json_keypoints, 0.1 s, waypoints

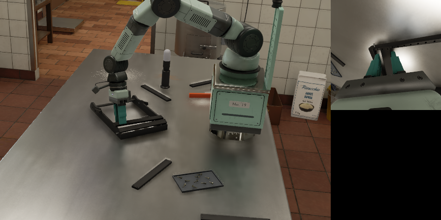R 445 119 52, -15 23 -96, 52 -81 -28, 30. Camera 143 1740 874, 7 -90 -42, -99 -11 6
{"arm": {"points": [463.3, 91.8, 167.6, 432.2, 139.9, 59.2, 458.3, 99.1, 45.3]}}

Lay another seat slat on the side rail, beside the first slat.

{"arm": {"points": [459.4, 98.5, 166.4, 425.3, 146.8, 59.0, 453.1, 107.5, 44.3]}}
